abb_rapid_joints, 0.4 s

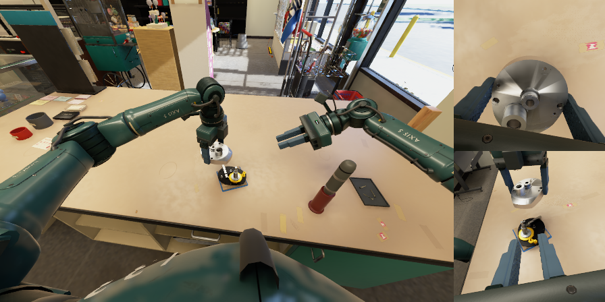R joints 67 44 -65 82 -52 69 -71, 514 -106 180, -8 86 -50, 100 9 0, 24. L joints 74 26 -70 87 -105 102 130, 503 109 121, 0 0 -100, 95 -30 -1, 88. Torso joints 332. Base. Camera 111 11 505, 72 10 -69, 14 -99 0
T_ROB_R: MoveAbsJ [66.7,44.3,-65.3,81.7,-52.3,69.0,-70.7], vmax, fine, tool0;
T_ROB_R: g_MoveTo 24.4;
T_ROB_L: MoveAbsJ [73.9,25.6,-70.1,87.1,-105.3,101.7,129.9], vmax, fine, tool0;
T_ROB_L: g_MoveTo 87.8;
Set_torso [332.5];
Set_base [0.0,0.0,0.0];

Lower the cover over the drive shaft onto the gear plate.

T_ROB_R: MoveAbsJ [66.7,44.4,-65.3,81.8,-52.3,68.9,-70.7], vmax, fine, tool0;
T_ROB_L: MoveAbsJ [73.5,18.6,-70.6,86.1,-106.5,102.7,146.1], vmax, fine, tool0;
T_ROB_L: g_MoveTo 77.8;
Set_base [-0.1,-0.1,0.0];
